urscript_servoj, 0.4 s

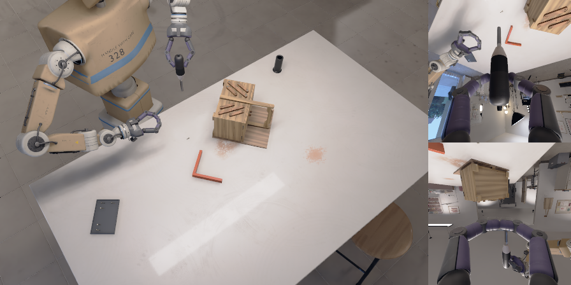R joints 31 65 -84 121 14 12 -43, 331 -124 935, 45 88 -14, -89 46 8, 0, tips 0 -6 129, 0 6 130. L joints 122 23 -81 117 -64 8 49, 367 3 1167, 32 -54 -78, 85 53 -2, 28, tips 0 22 145, 0 -23 146. Torso joints 507. Base. Camera 996 -780 2135, -28 47 -84, 85 52 0
servoj([0.5432, 1.1406, -1.4643, 2.1100, 0.2498, 0.2100, -0.7483]) # right
rq_move(255) # right
set_thumb([0.000, -0.006, 0.129]) # right
set_index([0.000, 0.006, 0.130]) # right
servoj([2.1309, 0.3985, -1.4085, 2.0453, -1.1244, 0.1419, 0.8623]) # left
rq_move(199) # left
set_thumb([0.000, 0.022, 0.145]) # left
set_index([0.000, -0.023, 0.146]) # left
set_torso([0.507])
set_base([0.000, 0.000, 0.0000])

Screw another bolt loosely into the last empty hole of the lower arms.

servoj([0.4759, 0.7665, -1.4310, 1.8964, 0.4114, 0.2966, -0.8791]) # right
set_thumb([0.000, -0.001, 0.126]) # right
set_index([0.000, -0.002, 0.124]) # right
servoj([2.1249, 0.3380, -1.4393, 2.0835, -1.0951, 0.0654, 0.9428]) # left
rq_move(229) # left
set_thumb([0.000, -0.005, 0.133]) # left
set_index([0.000, 0.018, 0.123]) # left
